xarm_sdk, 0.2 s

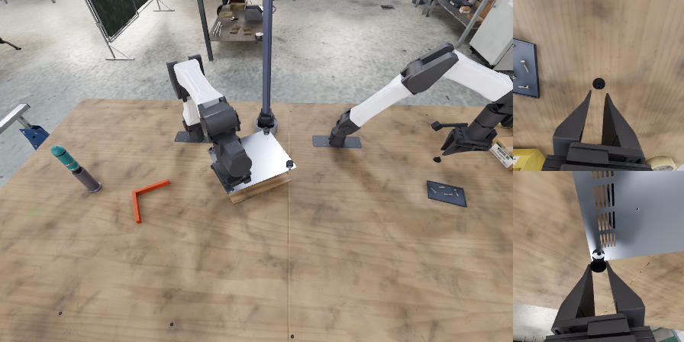R 376 -94 130, 8 4 -100, -56 83 -1, 26. L 144 670 55, 0 1 -100, -98 20 0, 24. Camera 806 51 719, -62 -8 -78, -8 100 -4
right.set_servo_cartesian([375.5, -94.2, 130.2, -179.6, 5.2, -146.2])
right.set_gripper_position(291)
left.set_servo_cartesian([144.1, 670.0, 54.6, -179.8, 0.4, -101.8])
left.set_gripper_position(277)

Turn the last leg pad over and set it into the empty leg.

right.set_servo_cartesian([376.2, -93.8, 128.7, -179.6, 5.3, -146.2])
right.set_gripper_position(262)
left.set_servo_cartesian([143.9, 669.8, 50.0, -179.8, 0.4, -101.7])
